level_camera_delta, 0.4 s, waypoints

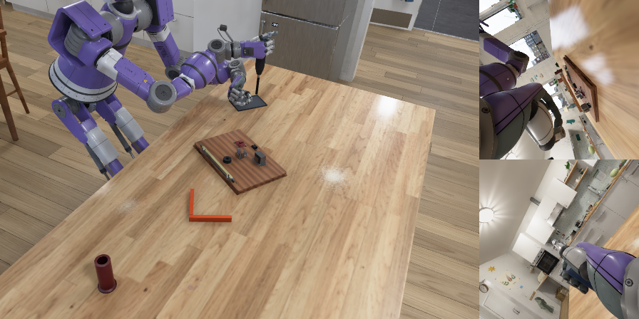R 173 607 1533, 70 -8 71, 71 -6 -71, 0, tips 65 95 80, 21 36 77, 5 34 74, -11 32 72. L 98 844 1443, 65 14 -75, 75 2 66, 0, tips 17 -39 106, 19 -52 108, 6 -45 63, -11 -43 56. Base. Camera 1717, 5 62 79, 100 -8 0

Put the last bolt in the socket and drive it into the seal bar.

R500499500499500500500t499500500i501502493m500503493r500502495 L534502535505496504500t500496498i501504497m500501501r500500500 B500500500
